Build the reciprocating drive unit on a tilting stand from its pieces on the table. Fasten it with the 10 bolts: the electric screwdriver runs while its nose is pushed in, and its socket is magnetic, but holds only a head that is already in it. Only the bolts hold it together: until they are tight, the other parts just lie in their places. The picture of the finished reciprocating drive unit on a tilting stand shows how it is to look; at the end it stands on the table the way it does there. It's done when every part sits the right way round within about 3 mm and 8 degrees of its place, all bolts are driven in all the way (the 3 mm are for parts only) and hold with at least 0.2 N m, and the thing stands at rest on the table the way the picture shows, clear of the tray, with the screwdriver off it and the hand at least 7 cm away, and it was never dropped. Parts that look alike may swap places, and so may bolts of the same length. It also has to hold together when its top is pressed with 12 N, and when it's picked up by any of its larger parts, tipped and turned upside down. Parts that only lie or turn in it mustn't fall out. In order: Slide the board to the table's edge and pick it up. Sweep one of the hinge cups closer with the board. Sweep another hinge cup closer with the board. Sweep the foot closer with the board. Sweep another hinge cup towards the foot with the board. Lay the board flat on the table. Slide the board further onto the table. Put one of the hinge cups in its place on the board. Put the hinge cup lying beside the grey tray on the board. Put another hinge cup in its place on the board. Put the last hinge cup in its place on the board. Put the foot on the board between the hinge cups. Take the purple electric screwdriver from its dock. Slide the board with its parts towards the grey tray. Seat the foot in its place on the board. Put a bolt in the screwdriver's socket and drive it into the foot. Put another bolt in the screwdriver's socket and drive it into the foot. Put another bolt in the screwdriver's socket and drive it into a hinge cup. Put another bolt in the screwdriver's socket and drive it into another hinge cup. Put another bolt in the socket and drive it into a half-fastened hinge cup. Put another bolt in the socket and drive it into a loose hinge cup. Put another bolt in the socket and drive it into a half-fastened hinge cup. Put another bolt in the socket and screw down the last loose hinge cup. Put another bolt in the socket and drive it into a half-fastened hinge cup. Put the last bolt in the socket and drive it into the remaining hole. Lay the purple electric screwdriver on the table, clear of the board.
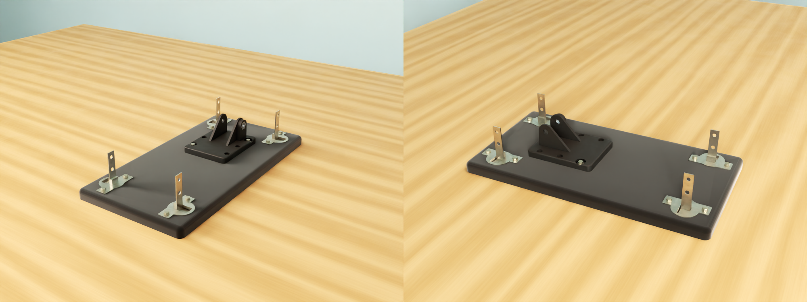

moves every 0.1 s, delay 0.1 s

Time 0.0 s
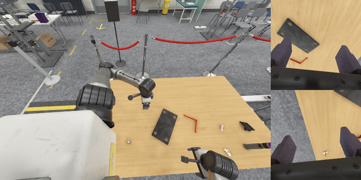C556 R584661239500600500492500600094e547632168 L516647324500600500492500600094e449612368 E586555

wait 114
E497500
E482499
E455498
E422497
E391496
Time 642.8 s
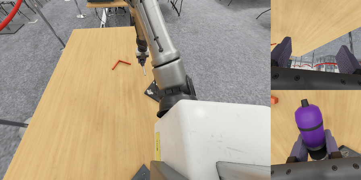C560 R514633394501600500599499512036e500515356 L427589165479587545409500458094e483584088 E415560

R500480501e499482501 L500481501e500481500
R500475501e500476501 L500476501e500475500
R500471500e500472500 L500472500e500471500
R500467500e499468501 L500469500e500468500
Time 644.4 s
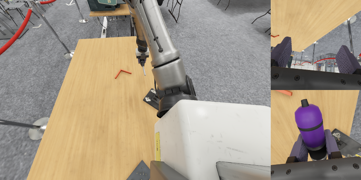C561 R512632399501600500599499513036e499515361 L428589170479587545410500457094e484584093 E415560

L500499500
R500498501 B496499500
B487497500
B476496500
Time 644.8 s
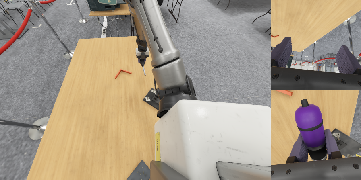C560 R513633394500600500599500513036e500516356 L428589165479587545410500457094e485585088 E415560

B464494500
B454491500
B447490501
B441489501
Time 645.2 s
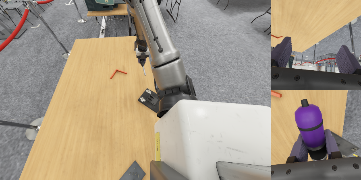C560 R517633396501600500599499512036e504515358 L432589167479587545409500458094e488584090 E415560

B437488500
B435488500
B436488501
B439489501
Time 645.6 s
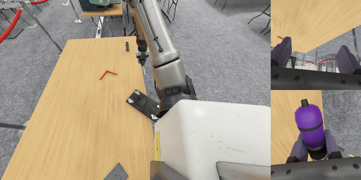C559 R517633397501600500599499511036e502516359 L428590169479587545409500459094e483585091 E415560

B444490500
B452491500
B460493500
B470494500
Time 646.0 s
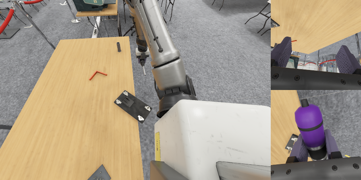C560 R515633400501600500599499513036e503516362 L430590171479587545409500458094e488585094 E415560

B481496500
hold
B499500493
B501500481
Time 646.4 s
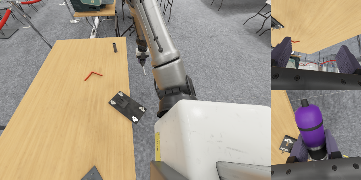C560 R508634393501600500599499513036e494516355 L422591164479587545409500458094e477586087 E415560

B501500467
B500500455
B499500444
B499500436
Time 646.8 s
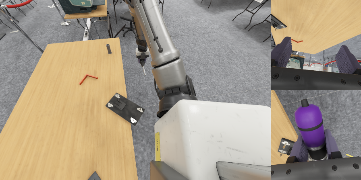C559 R517633398501600500599499511036e503516360 L428590170480587546409500459094e483585092 E415560

B500500430
B500500426
B500500425
B500500426
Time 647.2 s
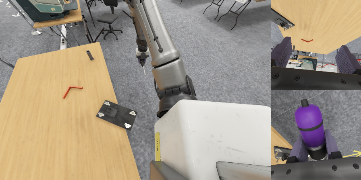C560 R517631394500600500599500510036e502513357 L426587167480587546408500460094e480583089 E415560

B500500431
B500500437
B500500447
B500500457
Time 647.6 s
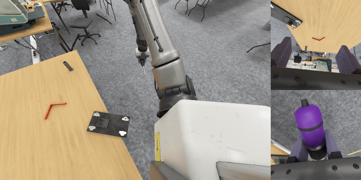C560 R518632398500600500600500509036e505515361 L423589173481587546408500462094e473584094 E415560

B500500470
B500500483
hold
hold
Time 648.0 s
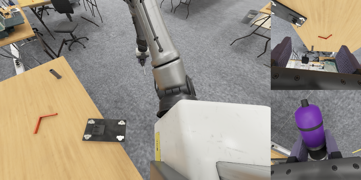C560 R513632397500600500599500513036e500515359 L428589168479587545409500458094e484584090 E415560

hold
hold
hold
hold
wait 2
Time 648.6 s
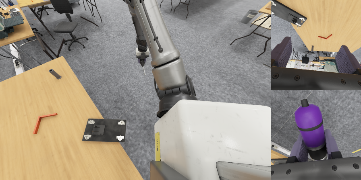C560 R513632397501600500599499513036e499515358 L428589167479587545410500457094e485584090 E415560

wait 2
E502500
E517502
E544507
E579512
E610517
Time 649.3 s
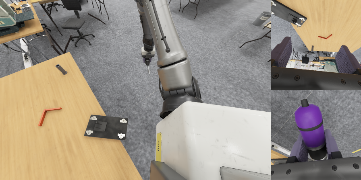C560 R522631394501600500600499507036e506514357 L424588171481587546407500463094e476583090 E421561

E632520
E639521
E633520
E613517
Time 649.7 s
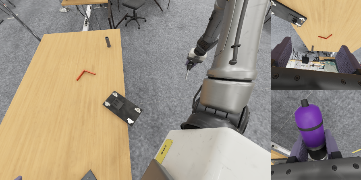C564 R601632365501600500590499457036e568515340 L404589219507587549401500514094e409584124 E453565

E581512
hold
hold
hold
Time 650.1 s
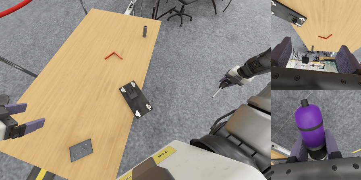C568 R641630314501600500566499424036e602513305 L404587258526587543415500552094e370582169 E472568

hold
hold
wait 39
B500500495
B500500482
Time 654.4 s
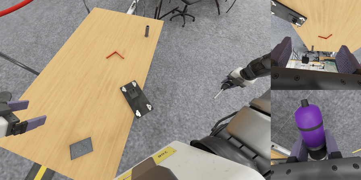C568 R643630311501600500564499423036e604513302 L404587261527587542416500554094e369582172 E473568

B500500466
B500500451
B500500440
B500500434
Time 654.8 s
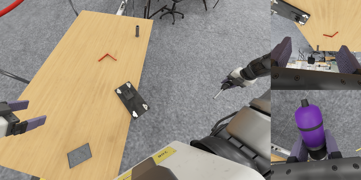C569 R646632304501600500560499420036e606515298 L405588267529587541419500558094e365584180 E473568

B500500434
B500500439
B500500448
B500500461
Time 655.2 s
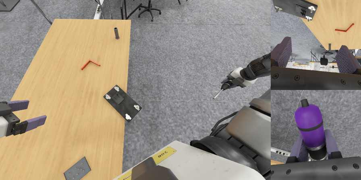C569 R643632304500600500562500421036e601514299 L403588261528587541417500556094e365584170 E473568

B500500478
hold
hold
hold
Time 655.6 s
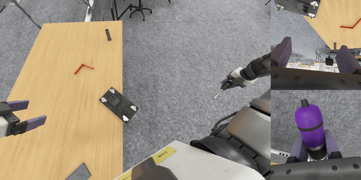C569 R645630311500600500563500423036e605513303 L405587262527587542416500554094e370582173 E473568

hold
hold
hold
hold
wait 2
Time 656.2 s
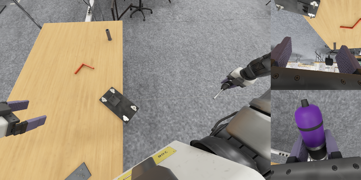C569 R645630311501600500563499423036e605513303 L406587262527587542416500554094e370582173 E473568

hold
E501500
E514500
E540500
E573500
E604500
E624500
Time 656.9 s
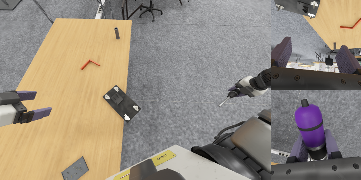C568 R648630299501600500556499417036e608513294 L405587273531587539421500562094e361582188 E484568

E630500
E620500
E595500
E559500
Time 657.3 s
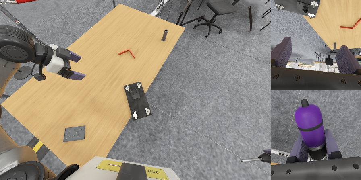C569 R664631212500600499509499400036e626514227 L438588305546587520461500592094e359583252 E511568

hold
hold
hold
hold
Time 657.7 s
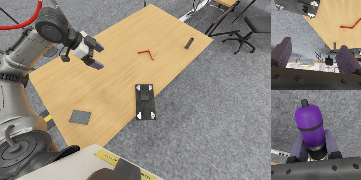C569 R647632173500600499482499402036e615515198 L455588325550587506487500599094e364584295 E523568

hold
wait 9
L504502500499500500500
L509504500498500499500
L518508500496501498500
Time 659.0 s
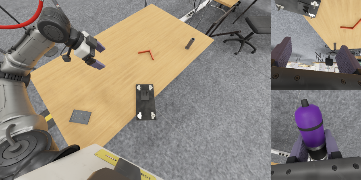C569 R646632172500600499481499402036e615515197 L457589325550587505488501599094e365584297 E523568

L527513499494502498500
L536517499491502498500
L542520498490502498500
L544522496491502498500
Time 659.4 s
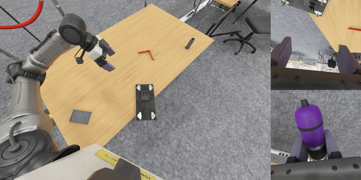C569 R647632172500600499481499402036e615515197 L472596325552585493491514599094e379593305 E523568

L543522494491503499500
L542521491491503500500
L542519490492503501500
L541519487493503502500
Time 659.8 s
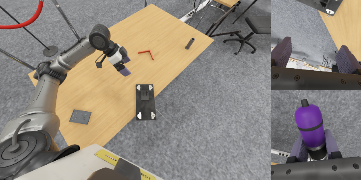C569 R646632172500600499481499402036e615515197 L490606321552583479496527596094e396602312 E523568

L541519484494503502500
L540520482495503503500
L540521480495503504500
L539522478496503506500
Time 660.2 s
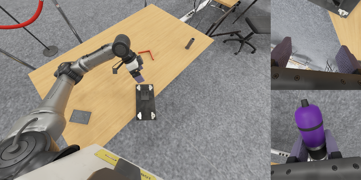C569 R646632172500600499481499402036e615515197 L508614314547583470499535594094e413608315 E523568

L539523477497503506500
L537525477499503507500
L534526477500503508500
L532527477501503508500
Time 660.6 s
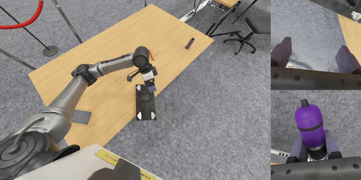C569 R646632172500600499481499402036e615515197 L524625304535587465499537593094e431612314 E523568

L530529477502503508500
L528531477504502509500
L526532480507502510500
L523534484509502510500
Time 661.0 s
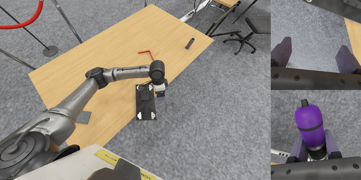C569 R646632172500600499481499402036e615515197 L535637295524592468498533594094e443614312 E523568

L519535488511502511500
L516534492513502510500
L515532498515502509500
L512531502514502507500
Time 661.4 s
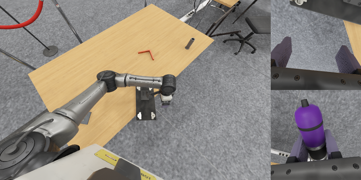C569 R646632172500600499481499402036e615515197 L543652291508598484497516599094e458615308 E523568

L508529504512502505500
L504529503508501503500
L501528502504500502500
L500526501
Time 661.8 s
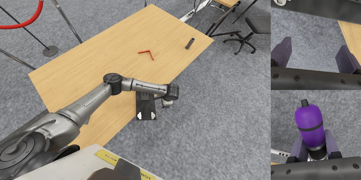C569 R646632172500600499481499402036e615515197 L546666292500600500498500600094e466617303 E523568

L501524500e501506495
L501519500
L501512500
L501506500
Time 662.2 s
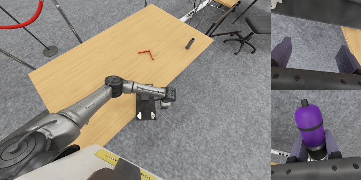C569 R646632172500600499481499402036e615515197 L546675292500600500498500600094e466619301 E523568

hold
hold
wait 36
L500502500
L500505499
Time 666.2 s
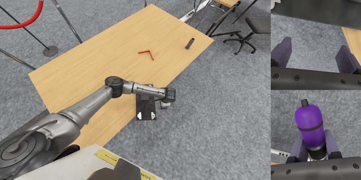C569 R646632172500600499481499402036e615515197 L546675292500600500498500600094e466620301 E523568

L499509499
L499513499
L498516499
L499515499
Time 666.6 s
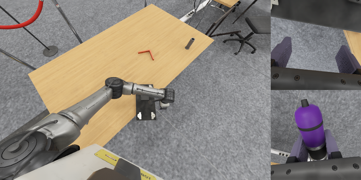C569 R646632172500600499481499402036e615515197 L546680292500600500498500600094e466622300 E523568

L499513499
L499511500
L500508500
L500505500
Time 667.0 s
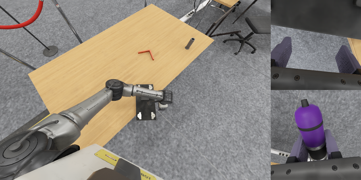C569 R646632172500600499481499402036e615515197 L545685291500600500498500600094e466624298 E523568

L500503501
L500502501
hold
hold
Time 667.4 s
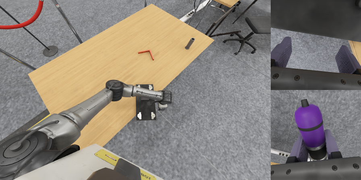C569 R646632172500600499481499402036e615515197 L545686292500600500498500600094e466624298 E523568

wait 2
L499499500
L497499499
L496500499
L495501500
